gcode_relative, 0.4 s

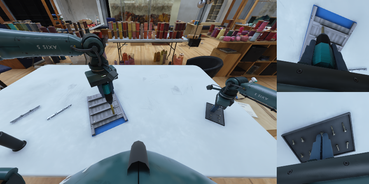R 473 -475 16, -1 0 -100, 80 -60 -1, 2. L 433 146 197, 0 0 -100, -57 82 0, 33. Base. Head 0 42. Camera 112 0 492, 74 0 -67, 0 -100 0

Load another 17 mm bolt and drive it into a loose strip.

T1 G91 G1 X0.3 Y31.9 Z29.8 A5.5 B-0.1 C2.2 S0.1
T2 G91 G1 X0.1 Y-0.1 Z-0.6 A0.0 B0.0 C0.0 S0.2
